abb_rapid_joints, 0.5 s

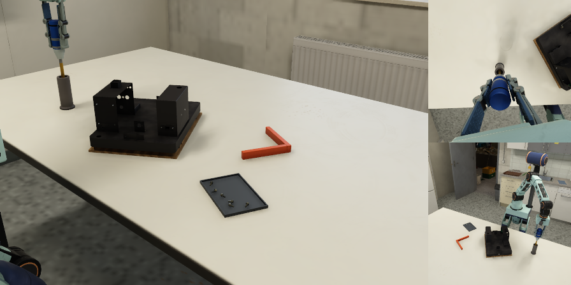R joints -43 33 -9 82 5 65 20, 476 337 215, 0 0 -100, 22 -97 0, 36. Torso joints 312. Base. Camera -203 -953 514, 66 62 -42, 69 -73 0
MoveAbsJ [-42.8,33.3,-8.6,81.6,5.3,65.4,20.4], vmax, fine, tool0;
g_MoveTo 35.7;
Set_torso [312.2];
Set_base [0.0,0.0,0.0];

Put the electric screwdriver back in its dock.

MoveAbsJ [-42.9,36.7,-8.6,85.6,6.2,58.1,19.7], vmax, fine, tool0;
g_MoveTo 0.0;
Set_base [0.0,-0.2,0.0];
